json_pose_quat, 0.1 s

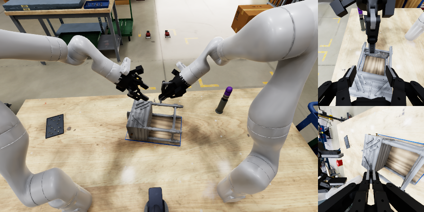R 435 -62 258, 0 67 -74, 3 -74 -67, 4. L 438 25 291, 0 -70 -71, -100 0 0, 68. Camera -84 -5 821, 63 -4 -77, -7 -100 0
{"right": {"position": [0.435, -0.062, 0.258], "rotation": [0.359, -0.933, -0.015, -0.004], "gripper": 0.004}, "left": {"position": [0.438, 0.025, 0.291], "rotation": [0.268, 0.653, -0.656, 0.269], "gripper": 0.068}}

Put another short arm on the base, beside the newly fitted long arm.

{"right": {"position": [0.438, -0.035, 0.268], "rotation": [0.379, -0.925, -0.004, -0.001], "gripper": 0.000}, "left": {"rotation": [0.272, 0.652, -0.654, 0.270]}}
